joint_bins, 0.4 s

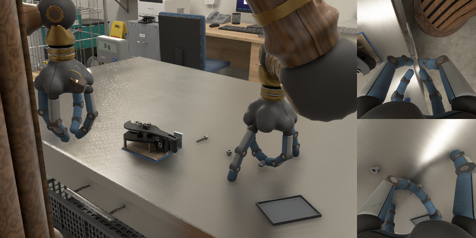R joints 98 34 -104 95 33 -87 142, 496 -471 13, -1 0 -100, -73 -69 1, 0, tips 0 -8 162, 116 0 176, 0 8 162, -116 0 177. L joints 52 34 -114 117 31 -101 70, 404 15 108, 0 0 -100, -100 3 0, 29, tips 0 24 179, 24 0 179, 0 -24 179, -23 1 179. Torso joints 514. Base. Camera -404 -375 488, 92 14 -37, 15 -99 1

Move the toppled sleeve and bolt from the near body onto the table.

127 127 128 126 128 129 127 0 128 128 128 128 128 128 128 128 128 128 128 128 128 128 128 128 128 128 128 37 128 128 128 128 128 128 128 128 128 128 128 128 128 128 128 128
